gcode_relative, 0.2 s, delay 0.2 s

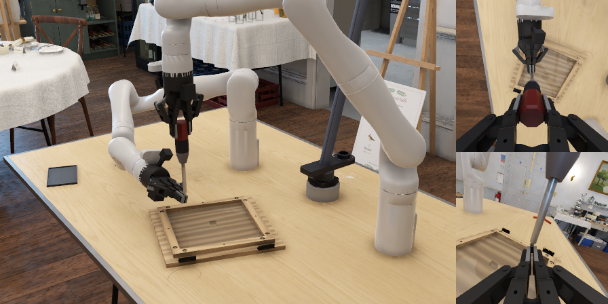R 459 -63 107, -6 99 -9, 96 8 26, 2. L 455 -47 306, 0 2 -100, -100 -4 0, 32. Camera 1166 1222 821, -52 -77 -37, -83 56 -2

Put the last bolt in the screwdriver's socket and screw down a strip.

T1 G91 G1 X1.2 Y0.0 Z2.2 A0.0 B0.0 C0.0 S1.4
T2 G91 G1 X0.0 Y0.0 Z0.0 A0.0 B0.0 C0.0 S22.3
